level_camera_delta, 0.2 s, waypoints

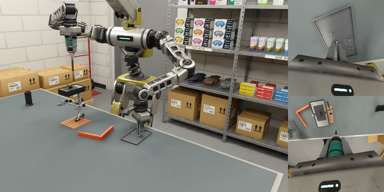R -387 209 1343, -1 100 -1, -88 -1 48, 34. L -7 575 1097, 0 100 0, -46 0 89, 10. Base. Camera 595, 1 33 94, 100 -2 0

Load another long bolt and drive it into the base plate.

R500499500500500500466 L500508500500501500501 B500500500
